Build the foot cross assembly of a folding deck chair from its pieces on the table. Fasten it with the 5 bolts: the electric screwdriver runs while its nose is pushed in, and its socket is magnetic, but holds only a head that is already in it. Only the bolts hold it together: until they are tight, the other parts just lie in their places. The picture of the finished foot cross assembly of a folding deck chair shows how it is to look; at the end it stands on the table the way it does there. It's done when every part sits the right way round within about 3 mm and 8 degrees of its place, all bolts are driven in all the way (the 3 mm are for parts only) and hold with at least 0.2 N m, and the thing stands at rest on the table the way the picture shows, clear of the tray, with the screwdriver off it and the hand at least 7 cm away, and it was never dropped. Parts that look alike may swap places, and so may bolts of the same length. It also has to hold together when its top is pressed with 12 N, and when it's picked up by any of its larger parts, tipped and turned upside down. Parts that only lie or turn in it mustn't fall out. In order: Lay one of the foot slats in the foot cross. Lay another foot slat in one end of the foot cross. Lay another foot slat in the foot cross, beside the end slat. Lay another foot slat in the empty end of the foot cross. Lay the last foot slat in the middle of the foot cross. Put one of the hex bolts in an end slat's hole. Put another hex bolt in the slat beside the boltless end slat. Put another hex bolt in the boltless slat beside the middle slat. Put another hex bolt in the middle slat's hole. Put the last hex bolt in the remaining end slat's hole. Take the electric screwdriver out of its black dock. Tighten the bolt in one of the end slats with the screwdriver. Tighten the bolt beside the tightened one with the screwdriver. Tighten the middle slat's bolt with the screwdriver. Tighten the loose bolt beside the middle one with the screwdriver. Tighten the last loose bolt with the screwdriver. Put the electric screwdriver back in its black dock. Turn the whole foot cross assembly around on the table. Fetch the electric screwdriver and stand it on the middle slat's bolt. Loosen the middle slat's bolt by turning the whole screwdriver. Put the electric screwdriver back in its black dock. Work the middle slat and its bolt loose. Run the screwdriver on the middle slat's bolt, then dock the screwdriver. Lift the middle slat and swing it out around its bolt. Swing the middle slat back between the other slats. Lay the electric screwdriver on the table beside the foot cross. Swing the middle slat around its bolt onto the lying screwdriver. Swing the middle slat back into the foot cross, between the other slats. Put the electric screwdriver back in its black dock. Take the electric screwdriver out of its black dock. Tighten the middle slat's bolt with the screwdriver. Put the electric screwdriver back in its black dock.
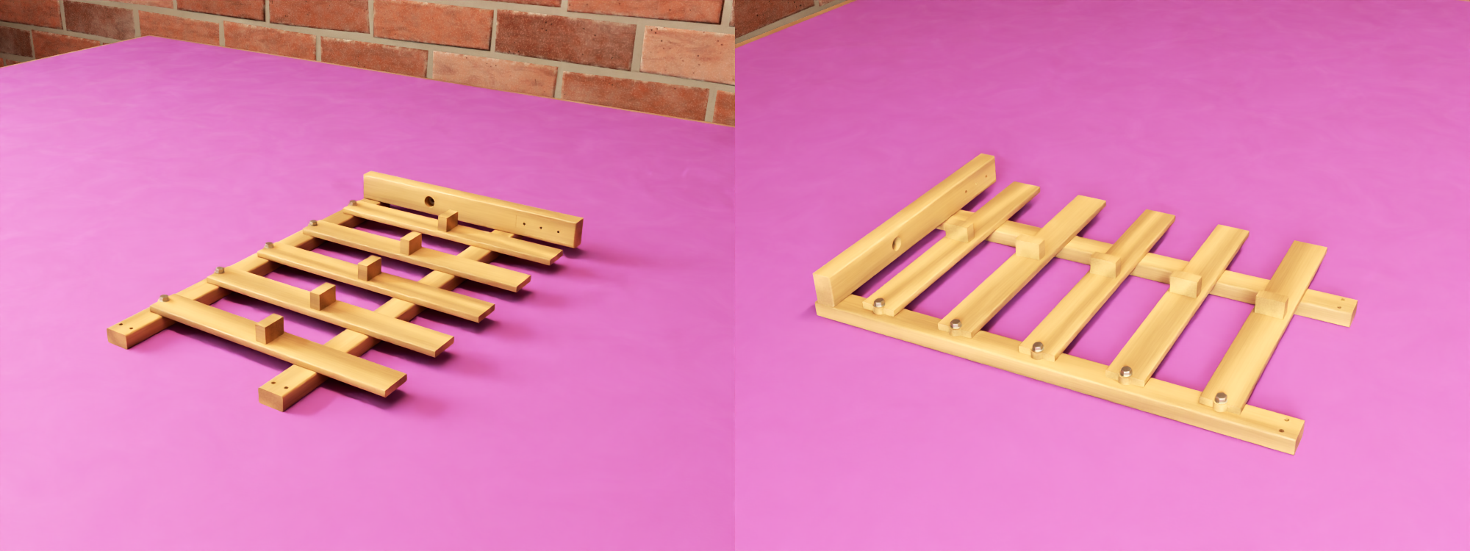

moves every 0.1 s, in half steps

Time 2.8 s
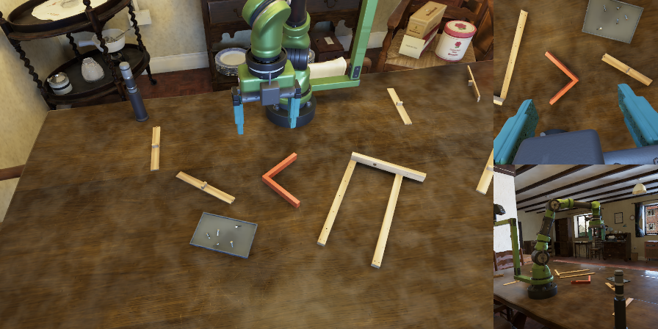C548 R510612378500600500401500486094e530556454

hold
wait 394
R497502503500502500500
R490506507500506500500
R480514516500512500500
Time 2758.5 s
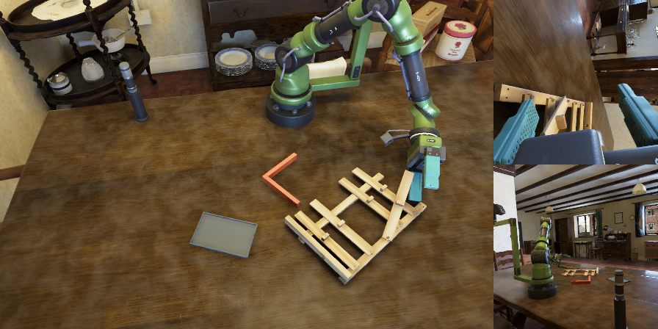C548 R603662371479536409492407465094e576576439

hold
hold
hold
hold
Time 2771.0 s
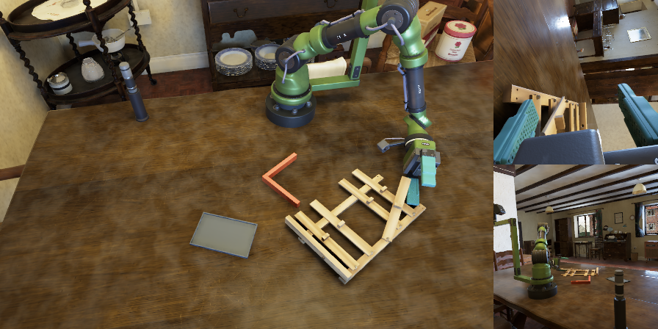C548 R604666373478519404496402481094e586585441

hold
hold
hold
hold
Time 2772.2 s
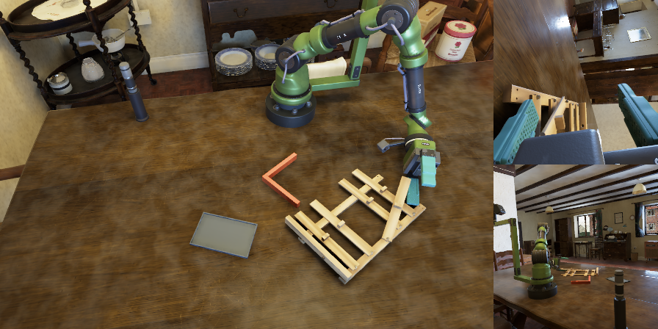C548 R604666373478519404496402481094e586585441

hold
hold
hold
hold
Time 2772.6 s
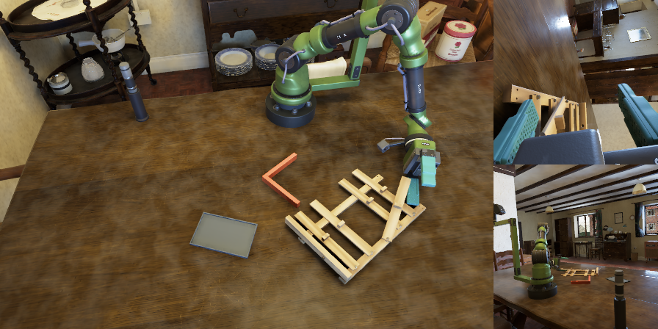C548 R604666373478519404496402481094e586585441

hold
hold
hold
hold
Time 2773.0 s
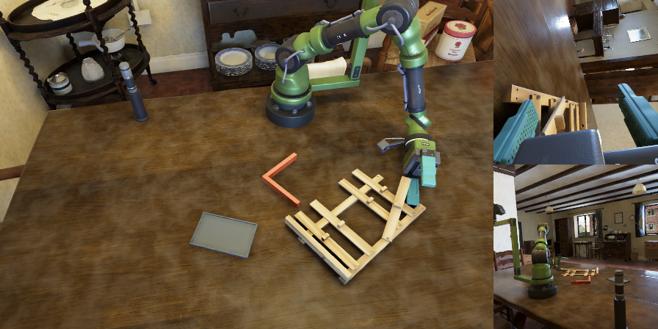C548 R604666373478519404496402481094e586585441

hold
hold
hold
hold
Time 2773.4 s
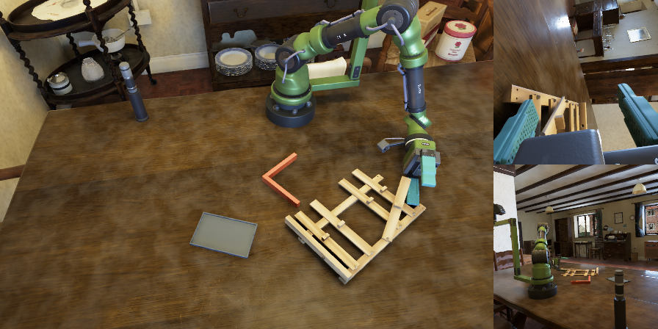C548 R604666373478519404496402481094e586585441

hold
hold
hold
hold
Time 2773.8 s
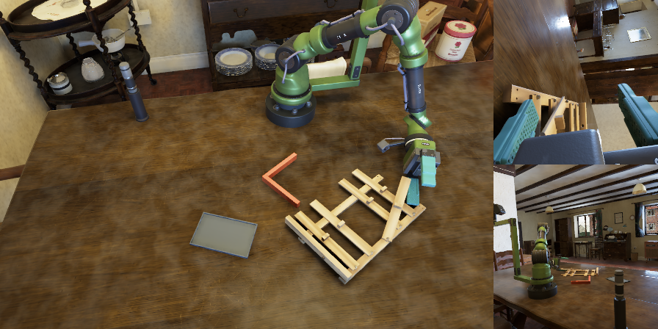C548 R604666373478519404496402481094e586585441

hold
hold
hold
hold
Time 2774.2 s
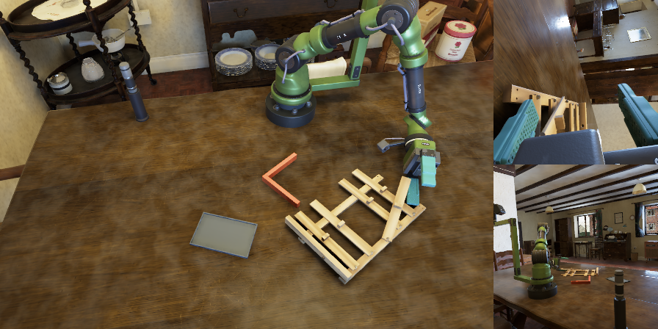C548 R604666373478519404496402481094e586585441

hold
hold
hold
hold
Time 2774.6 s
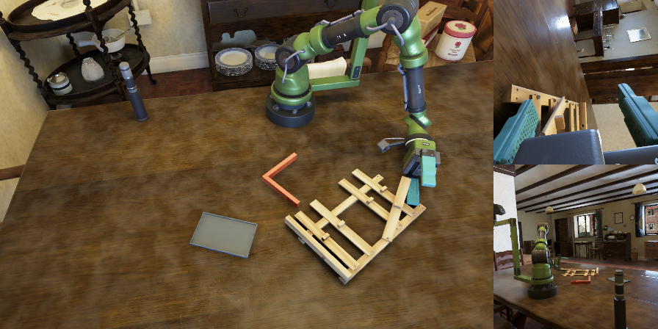C548 R604666373478519404496402481094e586585441

hold
hold
hold
hold
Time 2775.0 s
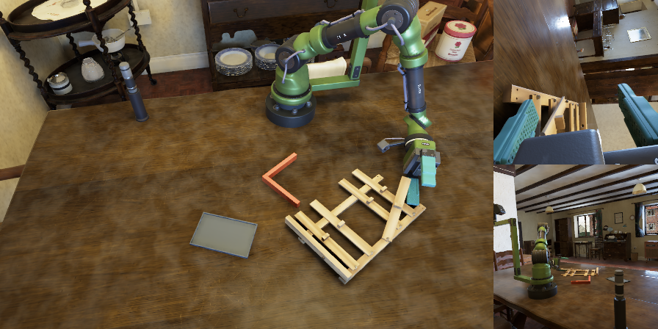C548 R604666373478519404496402481094e586585441

hold
hold
hold
hold
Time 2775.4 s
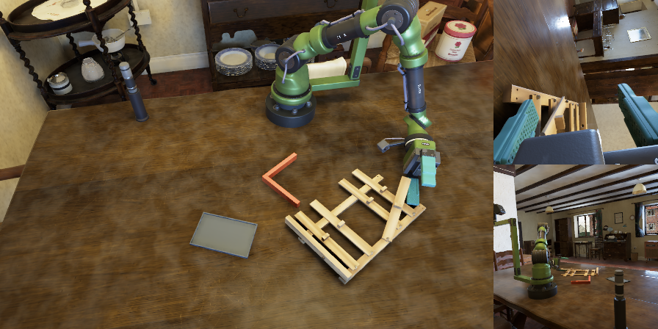C548 R604666373478519404496402481094e586585441

hold
hold
hold
hold
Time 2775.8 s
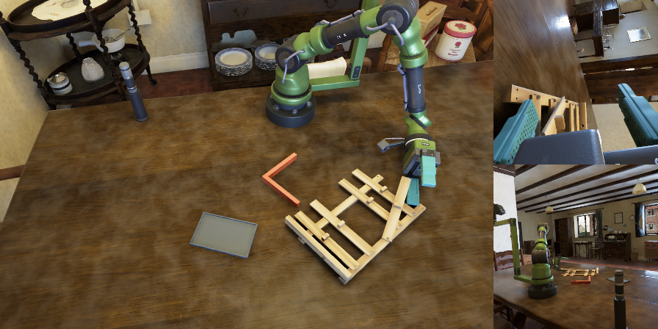C548 R604666373478519404496402481094e586585441

hold
hold
hold
hold
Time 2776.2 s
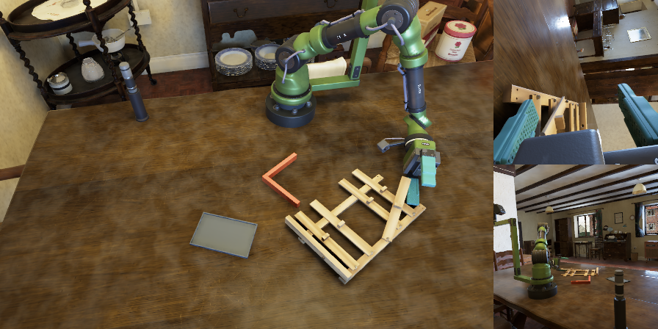C548 R604666373478519404496402481094e586585441

hold
hold
hold
hold
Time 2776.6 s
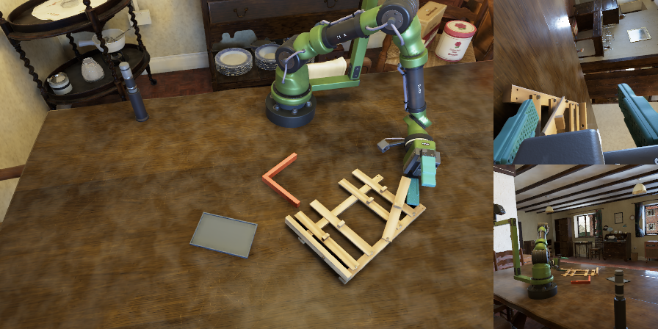C548 R604666373478519404496402481094e586585441

hold
hold
hold
hold
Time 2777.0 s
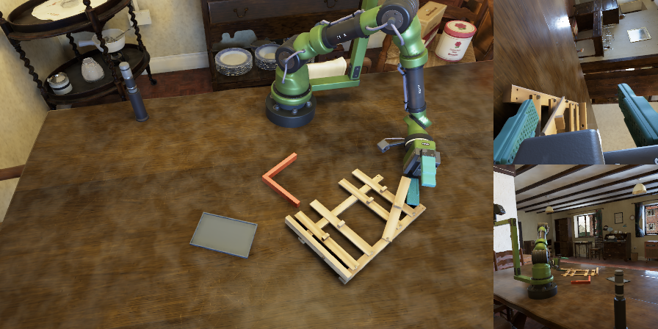C548 R604666373478519404496402481094e586585441

hold
hold
hold
hold
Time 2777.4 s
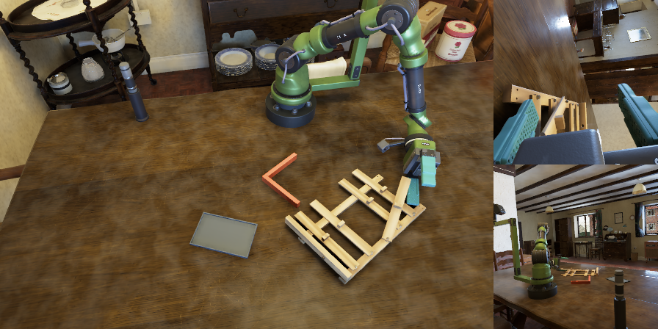C548 R604666373478519404496402481094e586585441

hold
hold
hold
hold
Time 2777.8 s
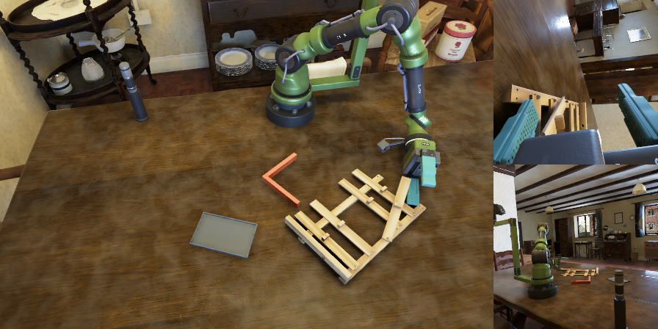C548 R604666373478519404496402481094e586585441

hold
hold
hold
hold
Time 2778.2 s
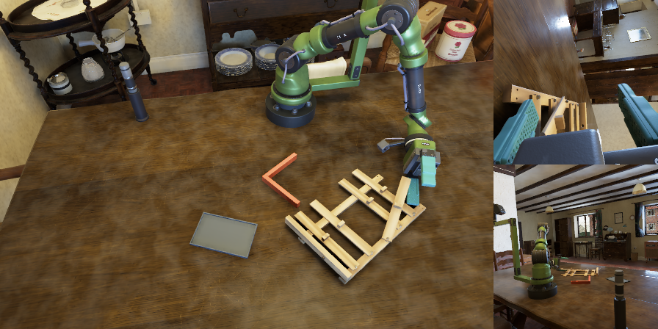C548 R604666373478519404496402481094e586585441

hold
hold
hold
hold
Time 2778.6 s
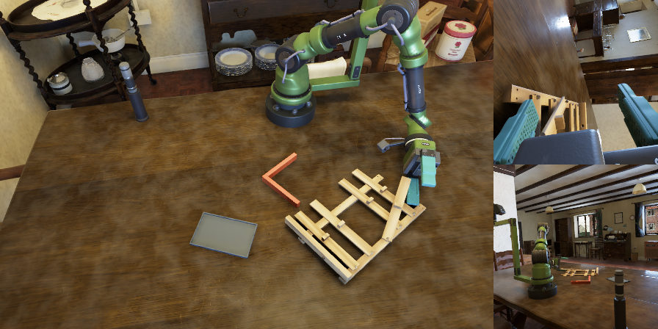C548 R604666373478519404496402481094e586585441

hold
hold
hold
hold
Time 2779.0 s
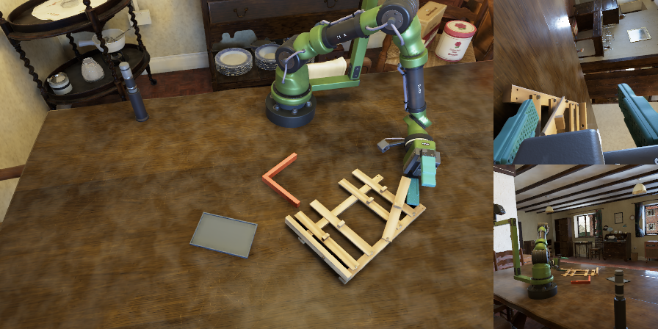C548 R604666373478519404496402481094e586585441

hold
hold
hold
hold
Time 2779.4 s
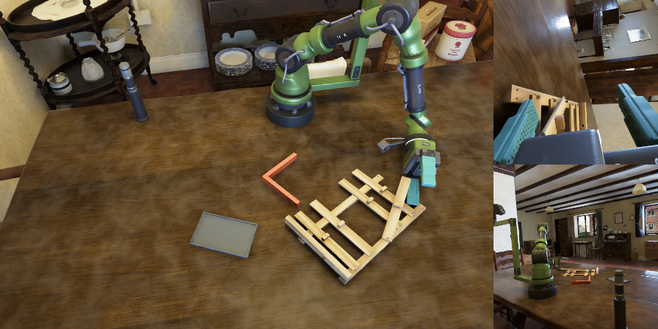C548 R604666373478519404496402481094e586585441

hold
hold
hold
hold
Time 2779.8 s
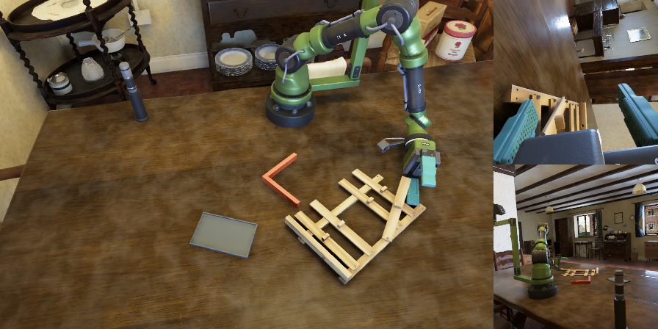C548 R604666373478519404496402481094e586585441

hold
hold
hold
hold
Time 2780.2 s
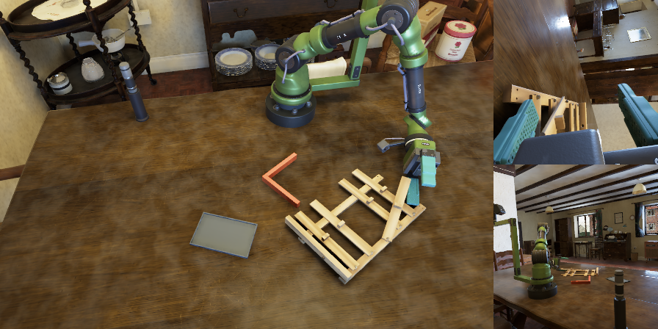C548 R604666373478519404496402481094e586585441

hold
hold
hold
hold
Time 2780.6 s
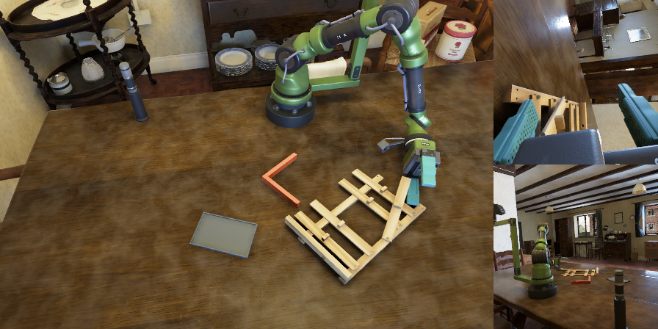C548 R604666373478519404496402481094e586585441

hold
hold
hold
hold
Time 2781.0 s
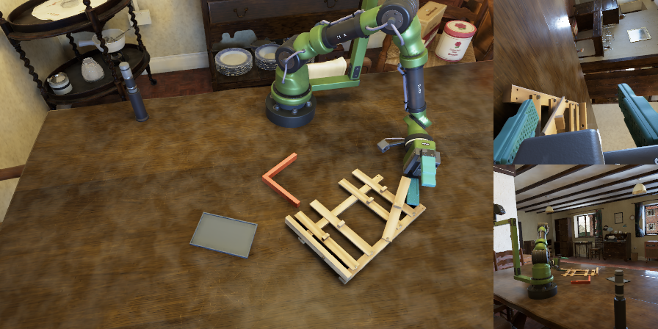C548 R604666373478519404496402481094e586585441

hold
hold
hold
hold
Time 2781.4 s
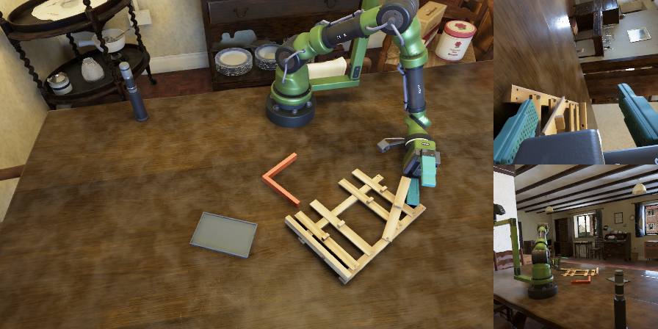C548 R604666373478519404496402481094e586585441

hold
hold
hold
hold
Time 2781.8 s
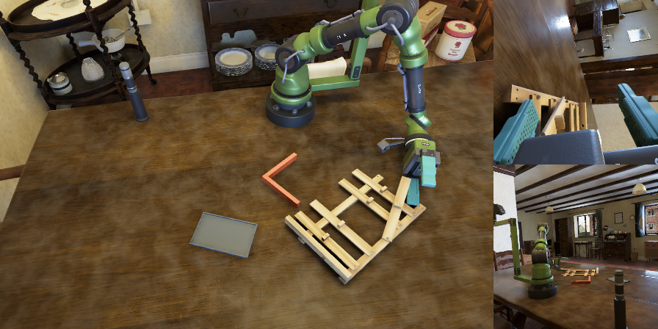C548 R604666373478519404496402481094e586585441

hold
hold
hold
hold
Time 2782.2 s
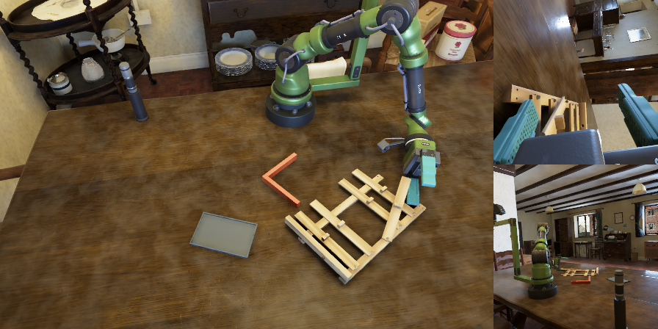C548 R604666373478519404496402481094e586585441

hold
hold
hold
hold
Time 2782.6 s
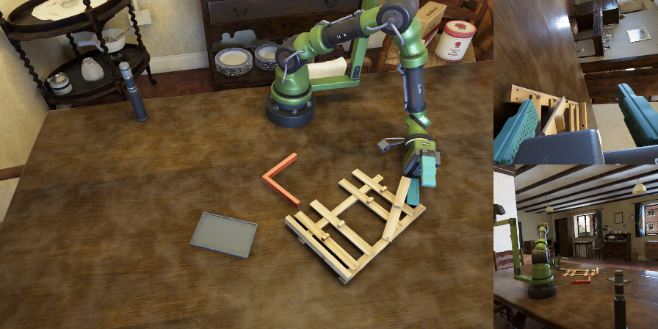C548 R604666373478519404496402481094e586585441

hold
hold
hold
hold
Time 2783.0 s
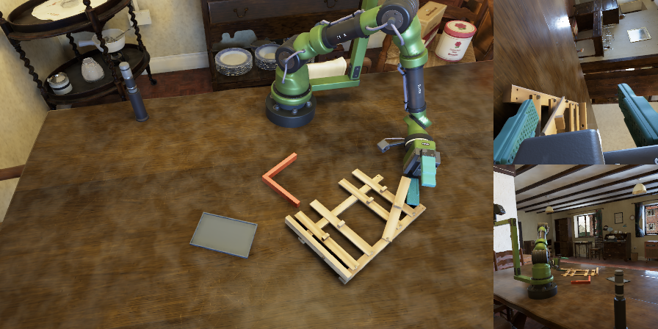C548 R604666373478519404496402481094e586585441

hold
hold
hold
hold
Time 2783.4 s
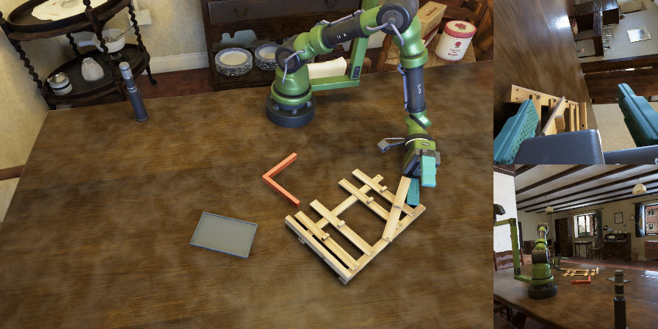C548 R604666373478519404496402481094e586585441

hold
hold
hold
hold
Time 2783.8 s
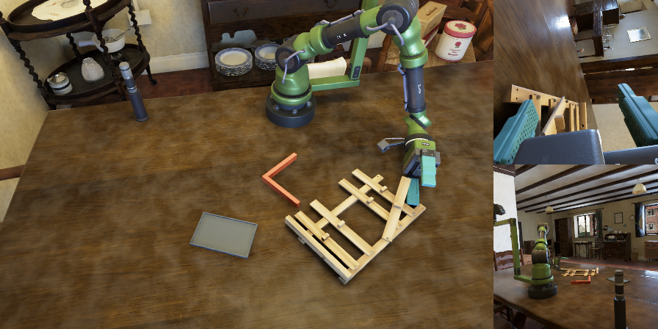C548 R604666373478519404496402481094e586585441

hold
hold
hold
hold
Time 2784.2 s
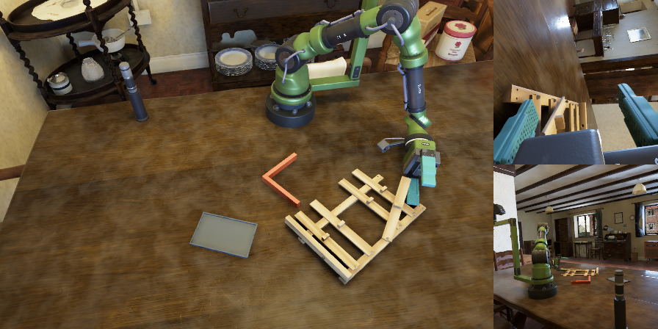C548 R604666373478519404496402481094e586585441

hold
hold
hold
R500500503
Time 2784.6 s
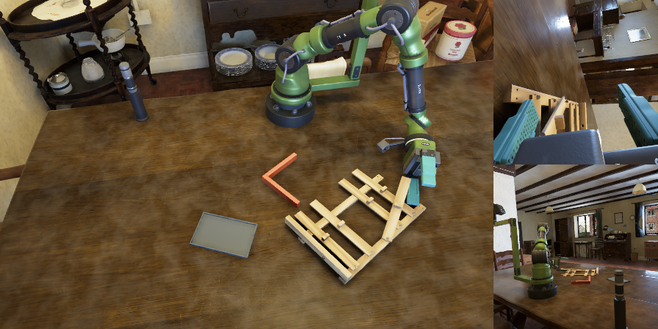C548 R604666373478519404496402481094e586585441

R501500504497500500500
R503500506496500501500
R503502506496500501500
R503502509494500500500
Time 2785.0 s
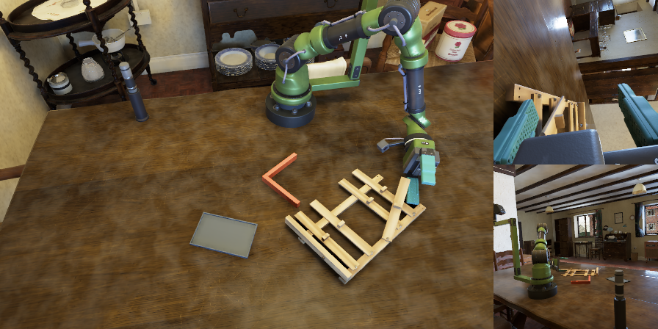C548 R605666375478516404497401484094e588586441

R502500511493500501500
R502500514491500503500
R502502514493500501500
R504502513
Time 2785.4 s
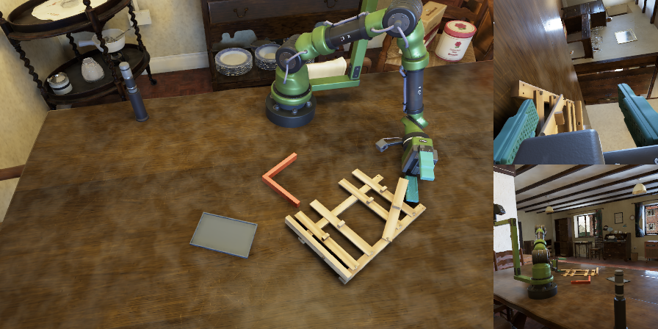C548 R605667378478511403497401489094e591588443

R502502511
R501502513
R501500513
R502500511
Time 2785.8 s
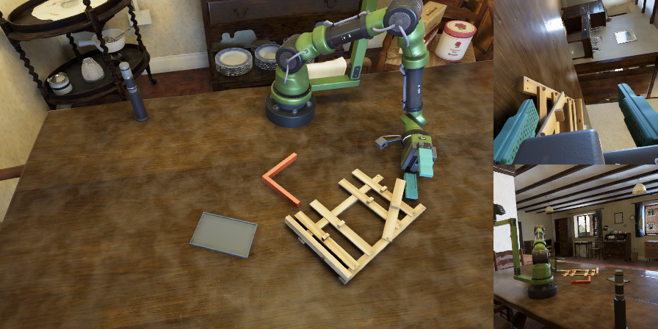C548 R606667380478511403497401489094e591588445

R502500511503500500500
R502500511
R504502510503500500500
R504504510504500499500
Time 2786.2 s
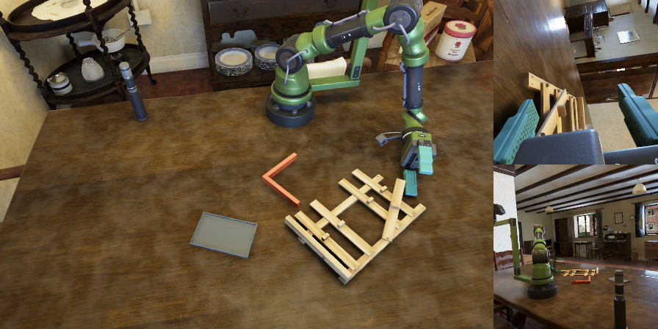C548 R606667382478513403497401487094e591587446

R503504509509500497500
R501502507509500497500
R503502506509500497500
R501504507507502499500
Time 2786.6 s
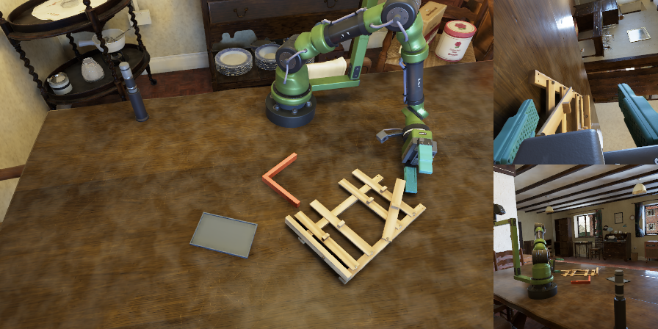C548 R607668384478520404495402481094e589585445

R501504507507500499500
R503502509507500499500
R503502509507500499500e490494493
R501504507507500499500
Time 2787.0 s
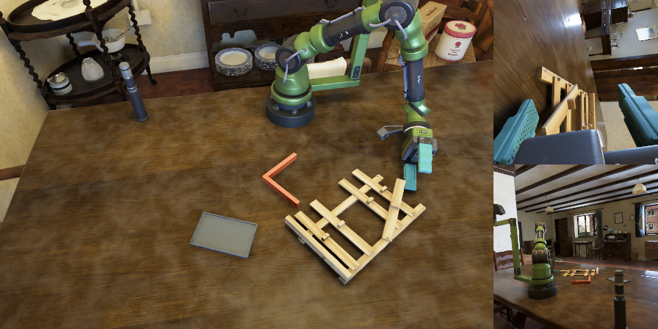C548 R607668386478525406495403476094e588584445

R500502508506500497500
R502500511
R502500511
R504500513501500501500
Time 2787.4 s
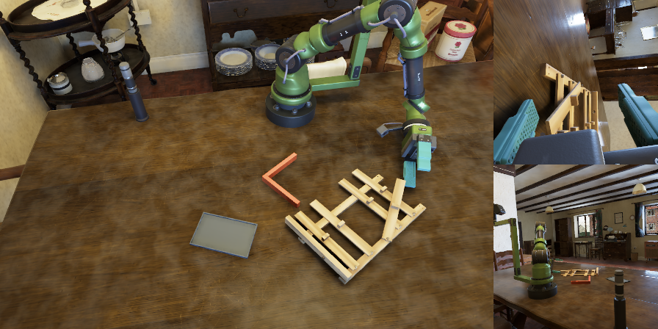C548 R607669389479527406494404474094e587583445

R504500513
R504500513
R504500513
R502498511
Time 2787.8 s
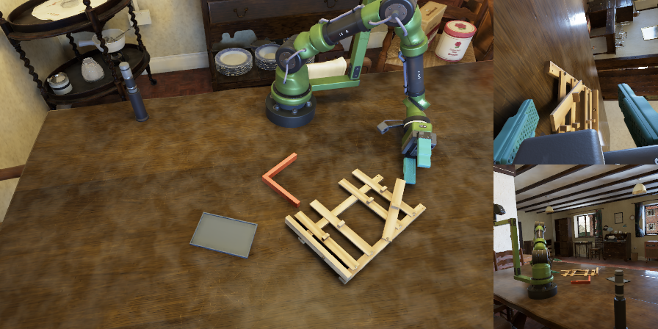C548 R608669391478528406494404473094e588582446

R501496507
R501490504501500499500
R501488504
R501488501
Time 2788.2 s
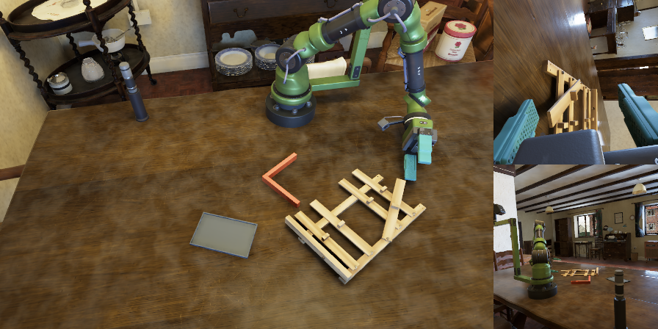C548 R609666393479528407494404472094e587581447

R500486500
R499486501503500500500
R499488501
R501488501
